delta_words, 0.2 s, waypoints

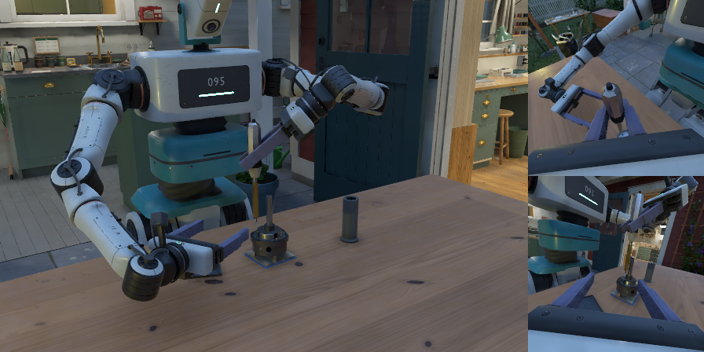R -98 430 983, 43 6 90, 90 0 -43, 100. L -43 300 1061, -77 64 -3, -4 0 100, 30. Base. Camera 540, 0 30 95, 100 1 0

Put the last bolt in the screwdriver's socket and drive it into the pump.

R left 3 near 1 tipaway 0 L right 1 down 12 tipaway 0 close 30 B500500500
